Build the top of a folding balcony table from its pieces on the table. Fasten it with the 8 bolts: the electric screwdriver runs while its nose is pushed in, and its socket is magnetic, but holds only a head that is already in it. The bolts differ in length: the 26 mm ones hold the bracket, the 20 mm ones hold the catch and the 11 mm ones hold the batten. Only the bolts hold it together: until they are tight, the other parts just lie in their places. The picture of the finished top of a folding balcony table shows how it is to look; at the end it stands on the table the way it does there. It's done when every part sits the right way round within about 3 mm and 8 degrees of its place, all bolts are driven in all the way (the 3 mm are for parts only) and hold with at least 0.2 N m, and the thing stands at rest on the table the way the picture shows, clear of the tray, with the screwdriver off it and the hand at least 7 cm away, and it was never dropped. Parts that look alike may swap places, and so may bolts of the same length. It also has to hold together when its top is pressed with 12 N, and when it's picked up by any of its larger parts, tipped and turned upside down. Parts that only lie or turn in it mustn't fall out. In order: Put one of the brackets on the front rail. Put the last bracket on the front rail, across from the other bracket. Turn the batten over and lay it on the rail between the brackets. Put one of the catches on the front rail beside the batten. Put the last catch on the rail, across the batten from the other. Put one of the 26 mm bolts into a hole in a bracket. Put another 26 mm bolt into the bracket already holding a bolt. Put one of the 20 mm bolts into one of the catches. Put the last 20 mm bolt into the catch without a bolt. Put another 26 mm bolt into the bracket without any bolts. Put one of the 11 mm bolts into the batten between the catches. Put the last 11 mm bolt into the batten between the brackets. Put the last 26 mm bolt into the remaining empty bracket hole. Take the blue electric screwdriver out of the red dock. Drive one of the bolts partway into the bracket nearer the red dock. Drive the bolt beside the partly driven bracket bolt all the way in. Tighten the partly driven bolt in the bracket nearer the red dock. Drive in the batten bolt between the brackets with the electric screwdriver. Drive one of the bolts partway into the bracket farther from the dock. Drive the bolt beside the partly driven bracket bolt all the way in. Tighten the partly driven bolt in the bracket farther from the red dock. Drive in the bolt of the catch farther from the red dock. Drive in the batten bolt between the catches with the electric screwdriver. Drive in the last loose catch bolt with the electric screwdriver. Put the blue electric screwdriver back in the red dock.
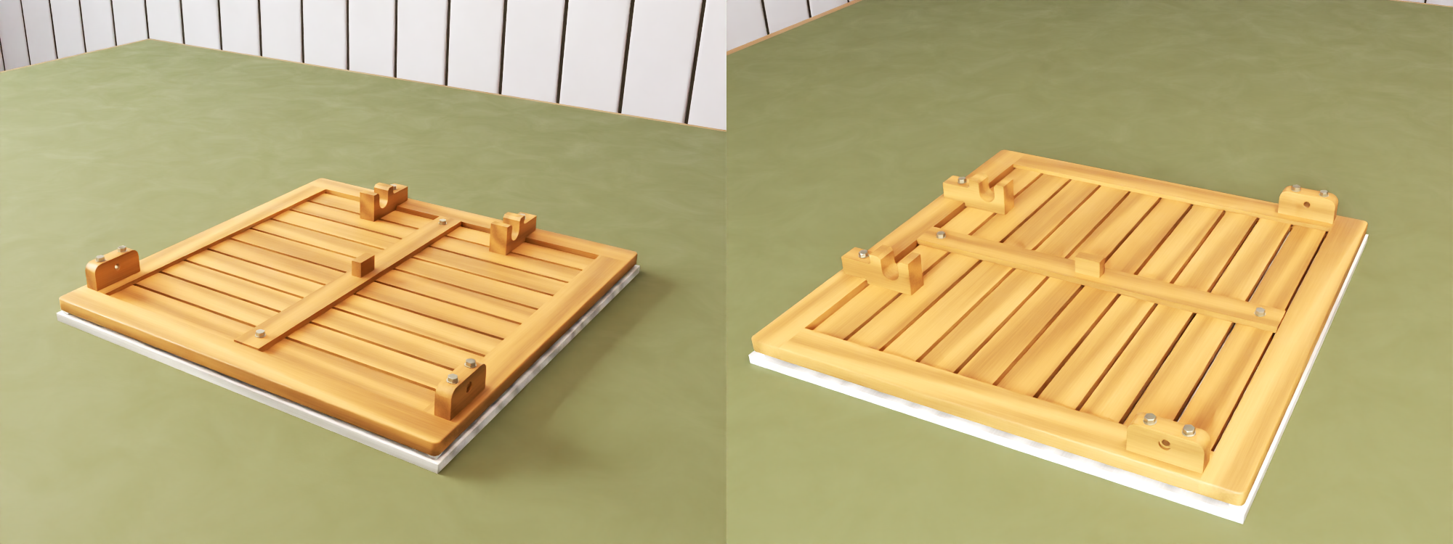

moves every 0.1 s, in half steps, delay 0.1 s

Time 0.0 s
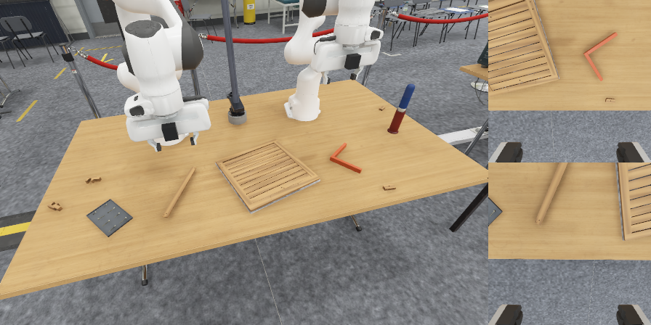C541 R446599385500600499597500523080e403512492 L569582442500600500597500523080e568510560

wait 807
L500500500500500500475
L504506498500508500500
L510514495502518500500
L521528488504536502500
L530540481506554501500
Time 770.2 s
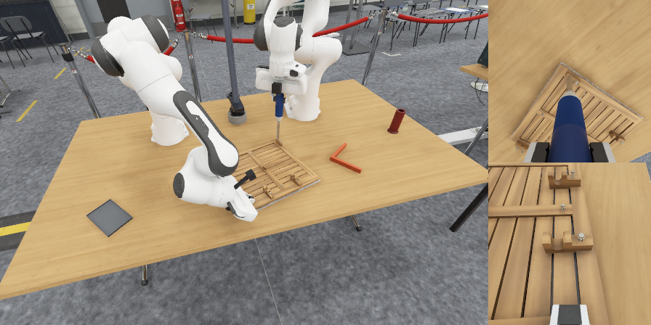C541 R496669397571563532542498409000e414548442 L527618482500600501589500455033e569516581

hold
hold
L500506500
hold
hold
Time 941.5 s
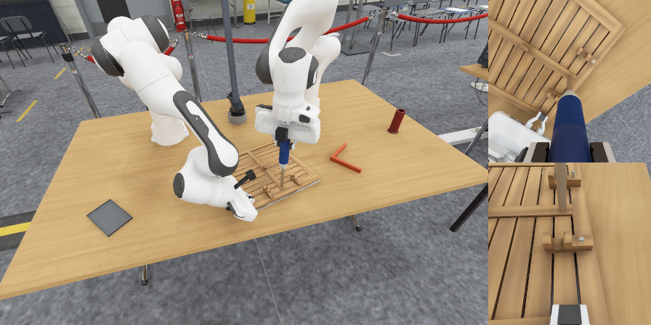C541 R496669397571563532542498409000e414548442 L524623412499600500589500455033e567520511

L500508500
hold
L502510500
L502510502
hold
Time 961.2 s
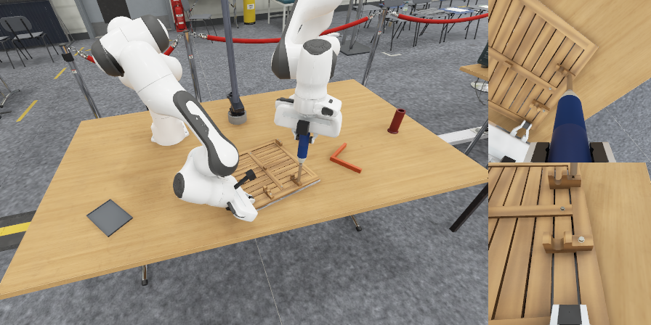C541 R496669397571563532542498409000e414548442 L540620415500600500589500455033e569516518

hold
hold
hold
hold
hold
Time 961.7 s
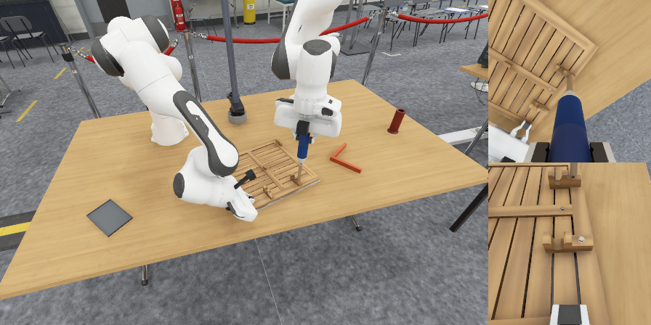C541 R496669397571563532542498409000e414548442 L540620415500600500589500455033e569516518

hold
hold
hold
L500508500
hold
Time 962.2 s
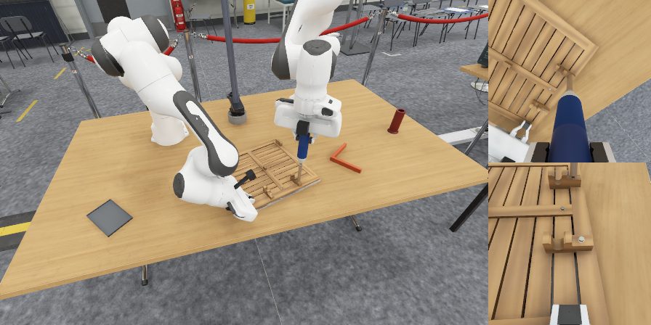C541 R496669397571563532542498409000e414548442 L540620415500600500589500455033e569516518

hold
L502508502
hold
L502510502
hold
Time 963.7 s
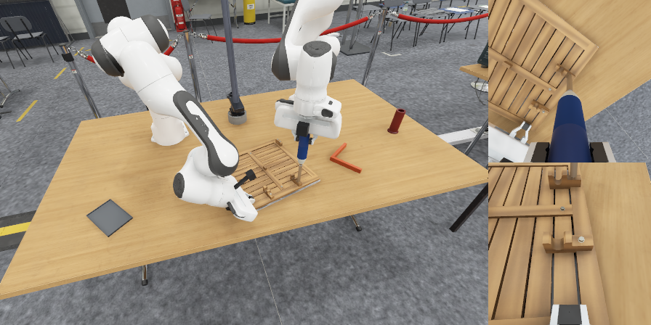C541 R496669397571563532542498409000e414548442 L540621415500600500589500455033e569516517

hold
hold
hold
hold
L502508502
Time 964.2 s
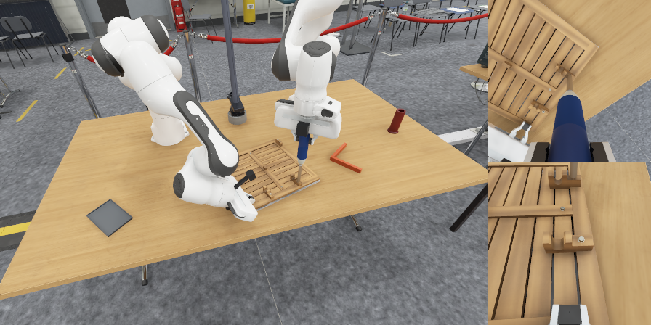C541 R496669397571563532542498409000e414548442 L540621415500600500589500455033e569516517

hold
L500510502
hold
hold
hold
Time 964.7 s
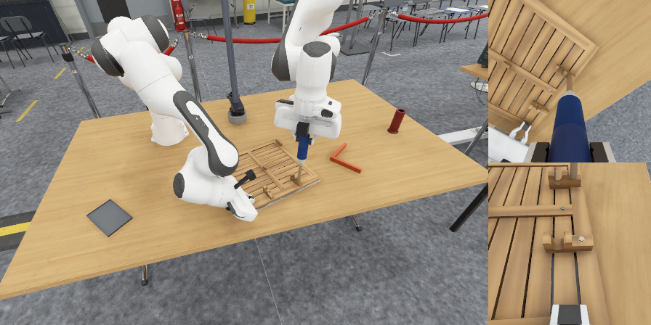C541 R496669397571563532542498409000e414548442 L540621415500600500589500455033e569516517

hold
hold
hold
hold
hold
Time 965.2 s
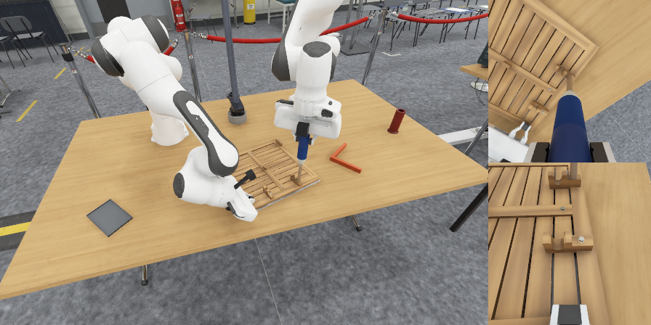C541 R496669397571563532542498409000e414548442 L540621415500600500589500455033e569516517

hold
hold
hold
hold
hold
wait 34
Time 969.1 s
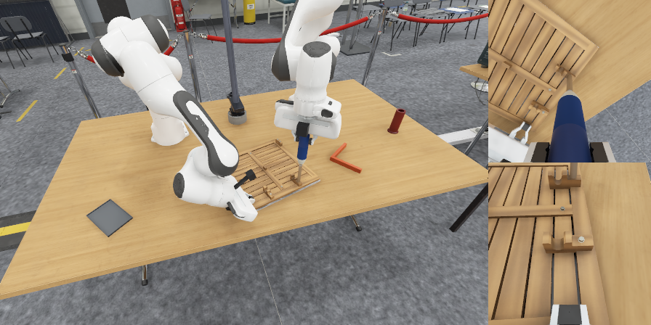C541 R496669397571563532542498409000e414548442 L540621415500600500589500455033e569516517

hold
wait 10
L500506502
L500502502
L502498502
L502496502
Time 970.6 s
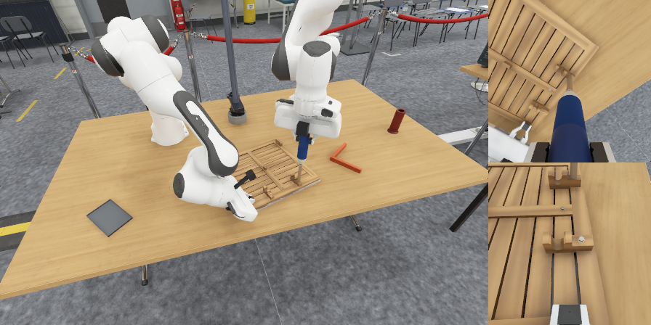C541 R496669397571563532542498409000e414548442 L540621415500600500589500455033e569516518

L502488502
L500478500
L504464504
L509456509
L524452518
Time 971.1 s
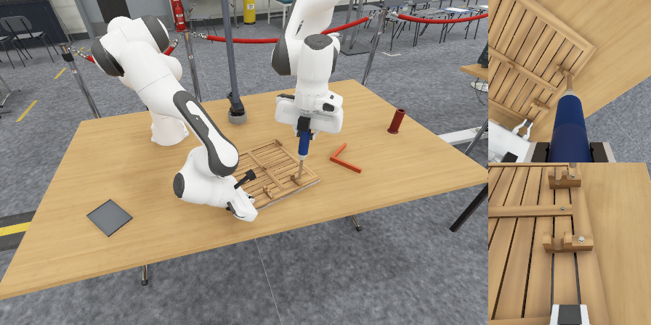C541 R496669397571563532542498409000e414548442 L540616416500600500589500455033e568515520

L539454528
L554460535
L562466538
L575476547
L584482556
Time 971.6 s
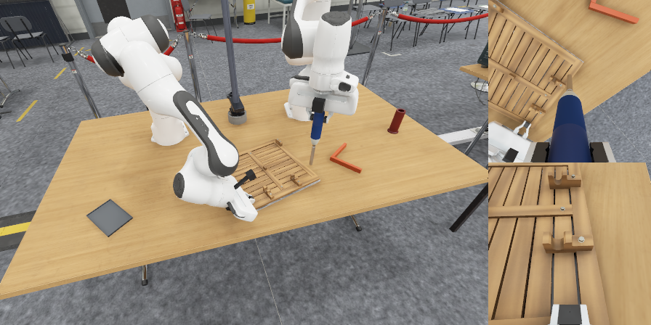C541 R496669397571563532542498409000e414548442 L553606424500600500589500455033e567511533

L590484559
L593484561
L590486559
L586488556e485502552
L584488554
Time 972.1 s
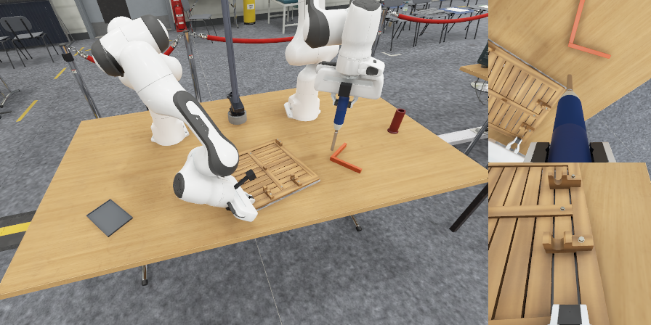C541 R496669397571563532542498409000e414548442 L576602439499600500589500455033e565510550

L584484556
L588486559500500500500
L589488561
L591490563
L589488565
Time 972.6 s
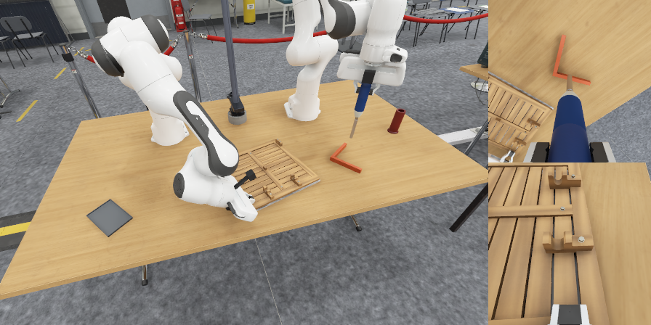C541 R496669397571563532542498409000e414548442 L599599455499600499589501454033e562511562

L587488562
L584486558
L586486556
L588486557
L590484559
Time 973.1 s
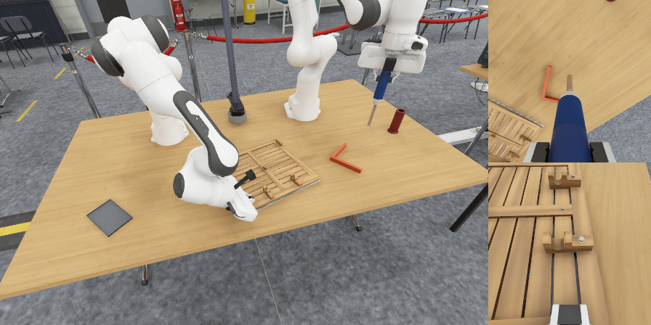C541 R496669397571563532542498409000e414548442 L621596470499600499589501454033e561513569

L593484561
L592484559e501498492
L588486557500498498500
L582492552
L575500549
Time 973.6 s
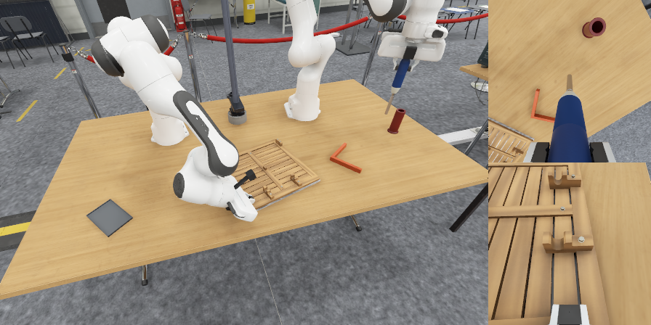C541 R496669397571563532542498409000e414548442 L644593486499600499589500455033e561513569

L573504545
L575504545
L571508545
L567514544
L549524531
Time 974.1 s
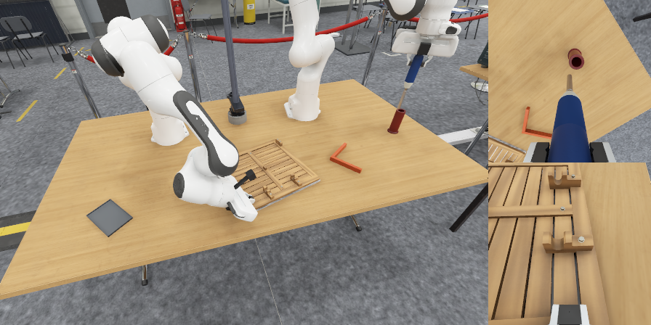C541 R496669397571563532542498409000e414548442 L663595498499600499589500455033e567511564

L530536517
L511548505
L502558500
L500560500
L500560500
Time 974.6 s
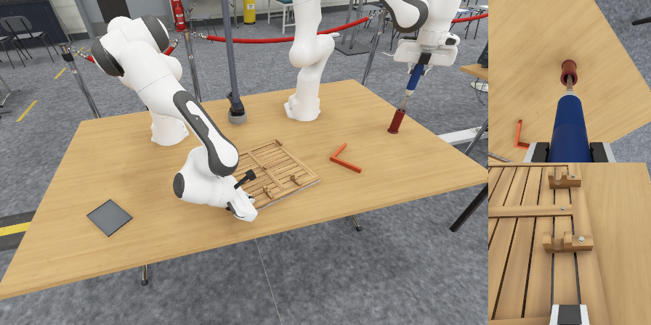C541 R496669397571563532542498409000e414548442 L669607501500600499589500455033e573510559

L500556500
L500552500
L500542502
L500534500
L500522500
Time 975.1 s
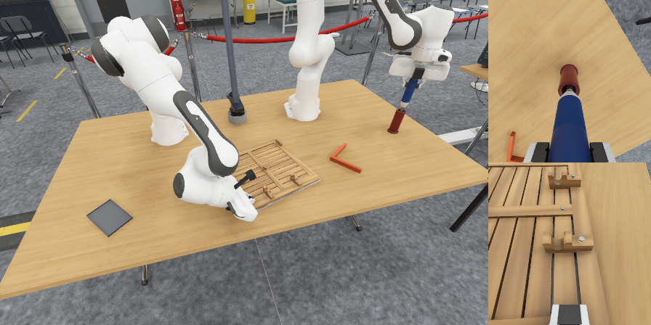C541 R496669397571563532542498409000e414548442 L669620502500600499589500455033e579510553

L500514500
L500506500
hold
hold
hold
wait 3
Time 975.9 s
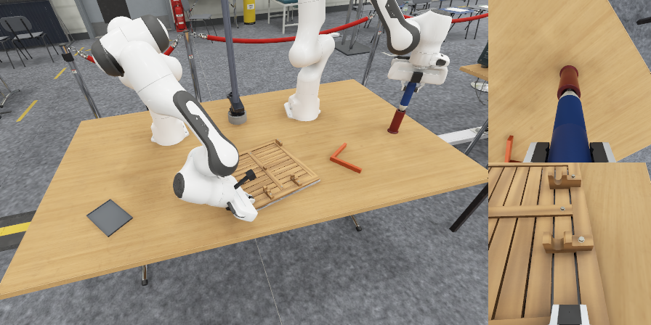C541 R496669397571563532542498409000e414548442 L669623502500600499589500455033e581510551

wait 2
L500500500
L500502500
L498506500
L498508500
L500508500
L500506500
L500504500
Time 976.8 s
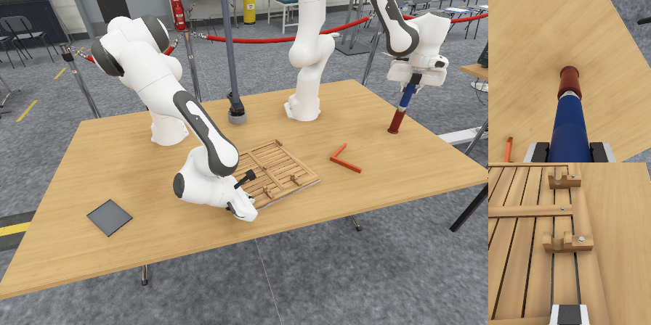C541 R496669397571563532542498409000e414548442 L669625502500600499589500455033e582510550

L500502500
L502502500
hold
L500500500
L500500500
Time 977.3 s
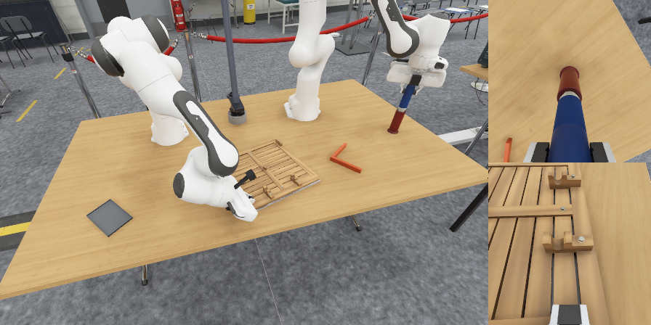C541 R496669397571563532542498409000e414548442 L669626502499600499589500455033e582510550

hold
hold
hold
hold
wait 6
L502500500500500500523
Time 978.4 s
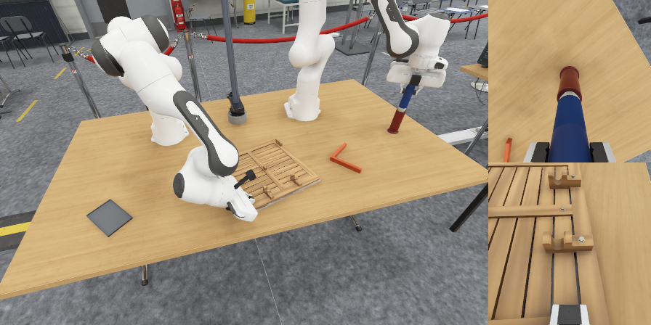C541 R496669397571563532542498409000e414548442 L669626502499600499589500455033e582510550

hold
hold
L498502500
hold
R498512504 L500494500
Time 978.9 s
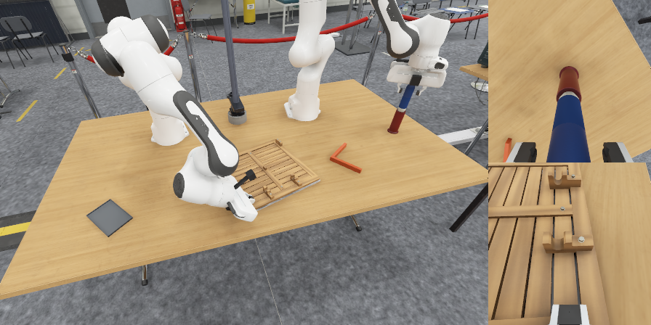C541 R496669397571563532542498409000e414548442 L669626502499600499589500455056e582510549

R498506504 L500484500
R498492504 L500468500
R500474504 L500452500
R502452500 L502444502
R500438498500500500540 L502446500
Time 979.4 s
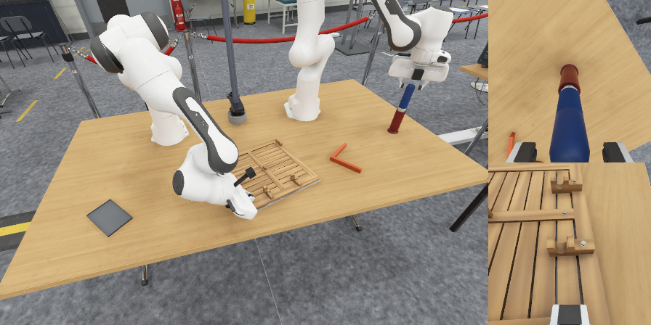C541 R496665397571563532542499409000e413546443 L669619502500600499589500455056e579510553

R498426498 L500456500
R500416498 L498468498
R500414498 L498482500
R500420502500498500500
R500438502 L500500500
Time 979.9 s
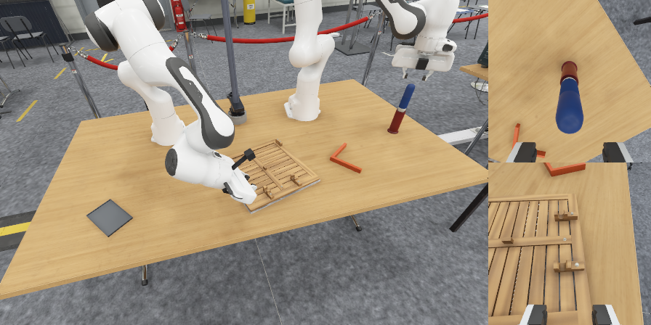C541 R495645397571563532542499409040e411534452 L669610502500600499589500455056e575510558

R500458502
R500482502
hold
hold
hold
hold
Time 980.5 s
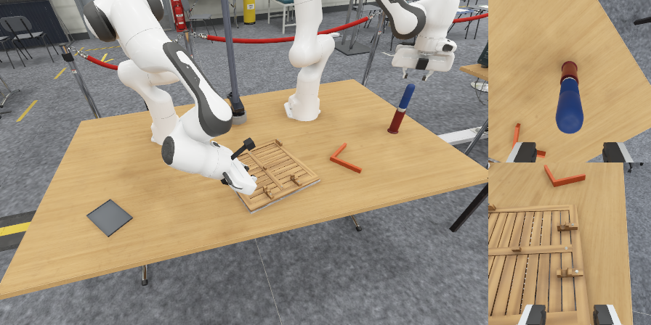C541 R496638397571563532542499409040e410530457 L669610502499600499589500455056e575510558

hold
hold
R500498500
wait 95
R494500499500500500520
R480498498
R457496494
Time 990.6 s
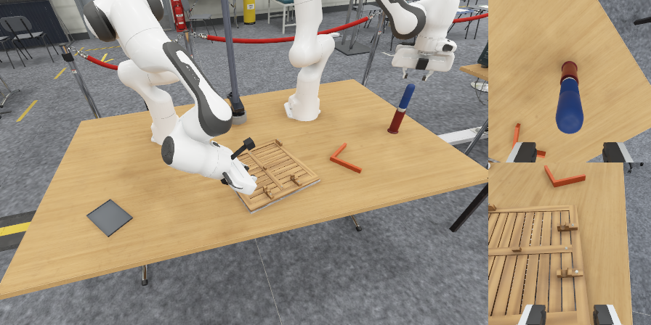C541 R495638397571563532542499409043e410529458 L669610502499600499589500455056e575510558

R435492492
R417490492
R405488491
R403488492
R403486492
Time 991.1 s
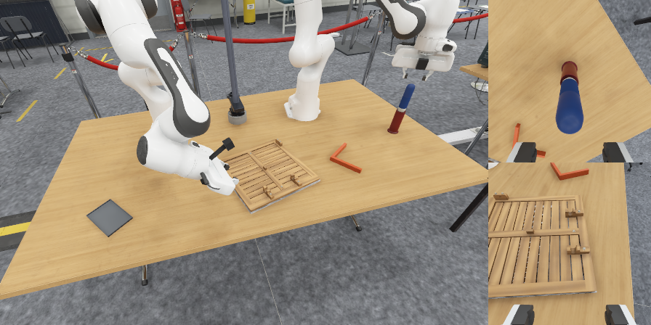C541 R478636396571563532542499409060e405525462 L669610502499600499589500455056e575510558

R403486492
R399486490
R397488490
R395488490
R399490494
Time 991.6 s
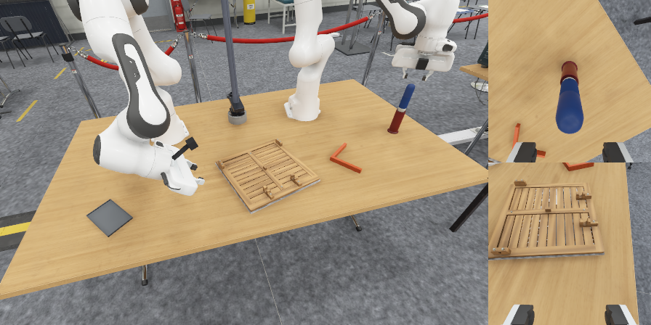C541 R452632394571563532542499409060e397522467 L669610502499600499589500455056e575510558

R405488493
R419488492
R439492492
R461496496
R482498498
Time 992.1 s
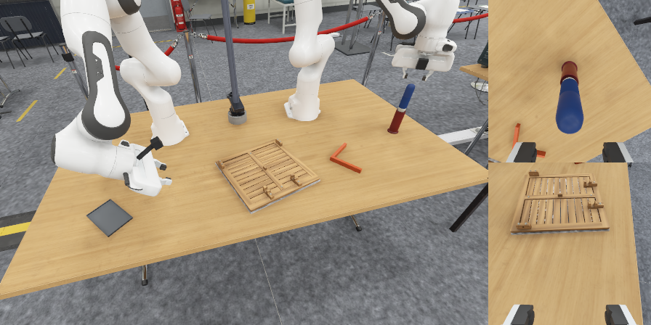C541 R429629392570563532542499409060e392520468 L669610502499600499589500455056e575510558

hold
hold
hold
hold
hold
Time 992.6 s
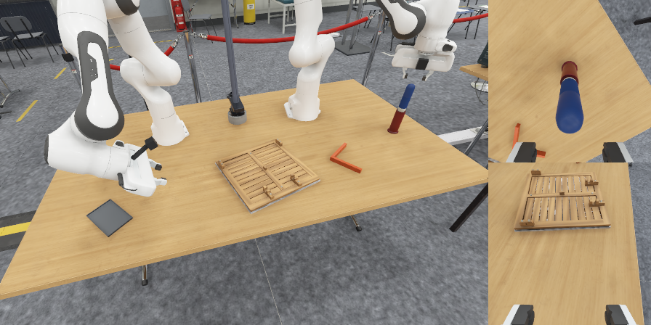C541 R427629392570563533542499409060e391521468 L669610502499600499589500455056e575510558

hold
hold
hold
hold
hold
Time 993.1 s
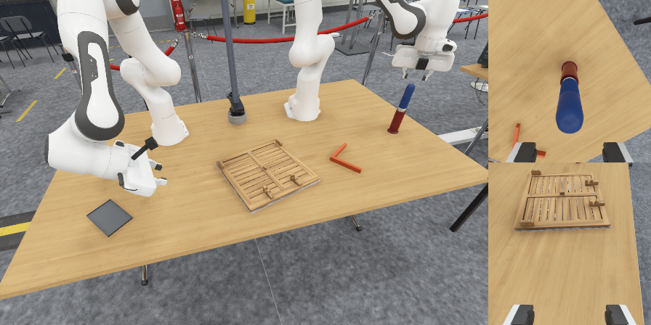C541 R427629392570563533543499409060e391521468 L669610502499600499589500455056e575510558

done
